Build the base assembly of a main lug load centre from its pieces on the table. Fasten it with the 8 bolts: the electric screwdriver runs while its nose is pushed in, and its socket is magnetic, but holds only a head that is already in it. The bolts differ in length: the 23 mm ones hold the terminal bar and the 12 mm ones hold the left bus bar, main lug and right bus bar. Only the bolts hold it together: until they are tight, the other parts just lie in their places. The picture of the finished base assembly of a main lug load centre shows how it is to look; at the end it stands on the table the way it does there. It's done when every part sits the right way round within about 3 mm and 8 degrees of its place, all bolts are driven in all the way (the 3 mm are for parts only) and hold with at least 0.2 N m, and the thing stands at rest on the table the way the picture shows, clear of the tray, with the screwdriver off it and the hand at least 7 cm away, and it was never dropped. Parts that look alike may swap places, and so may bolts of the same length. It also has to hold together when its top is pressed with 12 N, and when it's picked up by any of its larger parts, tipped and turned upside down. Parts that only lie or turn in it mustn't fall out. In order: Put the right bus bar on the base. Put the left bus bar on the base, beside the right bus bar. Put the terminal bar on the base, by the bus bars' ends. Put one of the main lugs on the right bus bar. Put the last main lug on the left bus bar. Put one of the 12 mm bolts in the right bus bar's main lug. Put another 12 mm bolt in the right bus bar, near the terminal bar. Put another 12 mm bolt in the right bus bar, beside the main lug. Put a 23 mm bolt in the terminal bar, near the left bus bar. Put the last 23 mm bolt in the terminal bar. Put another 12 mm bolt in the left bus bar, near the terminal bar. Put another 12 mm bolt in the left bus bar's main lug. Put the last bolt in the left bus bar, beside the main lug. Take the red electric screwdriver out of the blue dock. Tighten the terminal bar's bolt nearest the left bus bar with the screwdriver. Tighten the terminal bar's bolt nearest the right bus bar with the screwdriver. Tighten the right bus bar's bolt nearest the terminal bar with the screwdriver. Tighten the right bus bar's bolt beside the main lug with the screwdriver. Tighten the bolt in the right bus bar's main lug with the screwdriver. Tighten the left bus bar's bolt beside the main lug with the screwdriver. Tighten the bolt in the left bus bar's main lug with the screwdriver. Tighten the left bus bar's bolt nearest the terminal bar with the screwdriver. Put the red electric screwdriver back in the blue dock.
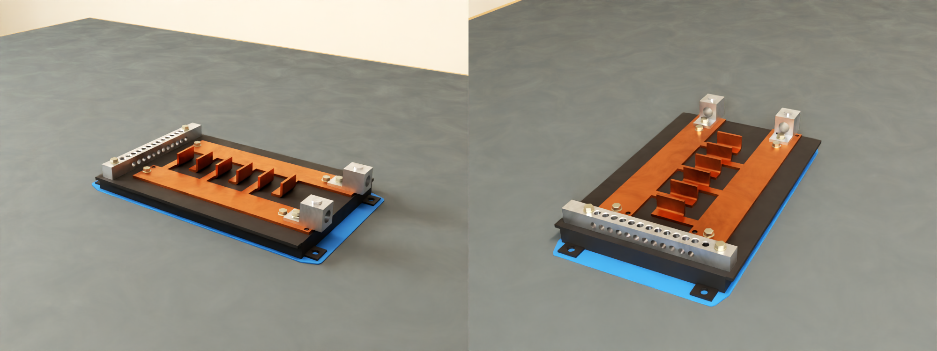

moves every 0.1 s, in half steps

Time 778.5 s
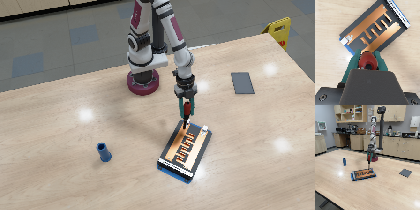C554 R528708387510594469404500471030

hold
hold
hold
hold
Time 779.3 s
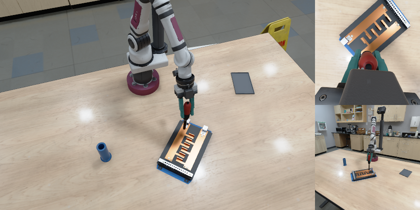C554 R528708387510594469404500471030

hold
hold
hold
hold
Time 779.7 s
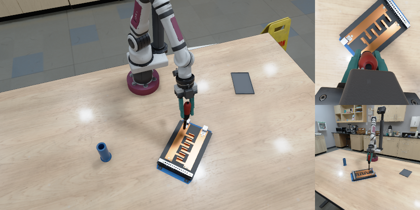C554 R528708387510594469404500471030

hold
hold
hold
hold
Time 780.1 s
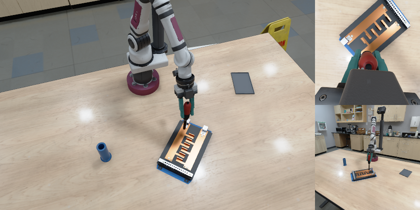C554 R528708387510594469404500471030

hold
hold
hold
hold
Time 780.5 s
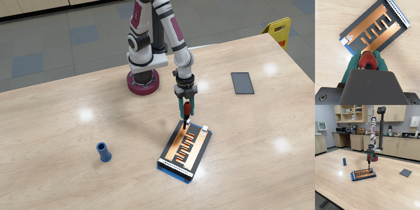C554 R528708387510594469404500471030

hold
hold
hold
hold
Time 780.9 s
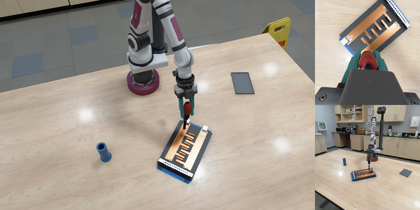C554 R528708387510594469404500471030

hold
hold
hold
hold
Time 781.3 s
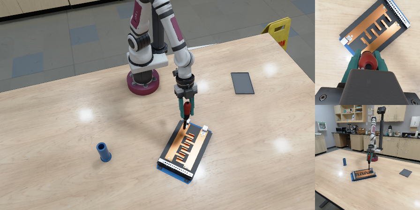C554 R528708387510594469404500471030

hold
hold
hold
hold
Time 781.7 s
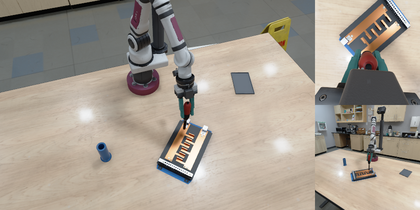C554 R528708387510594469404500471030

hold
hold
hold
hold
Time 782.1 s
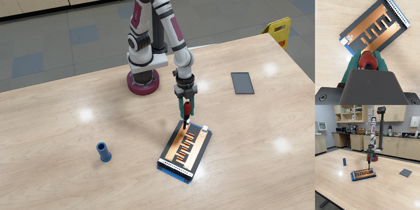C554 R528708387510594469404500471030

hold
hold
hold
hold
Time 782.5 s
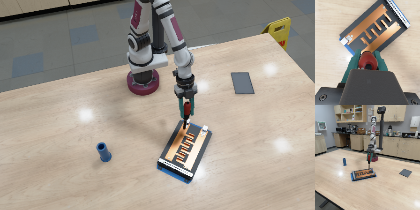C554 R528708387510594469404500471030

hold
hold
hold
hold
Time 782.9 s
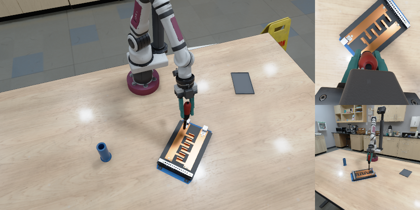C554 R528708387510594469404500471030

hold
hold
hold
hold
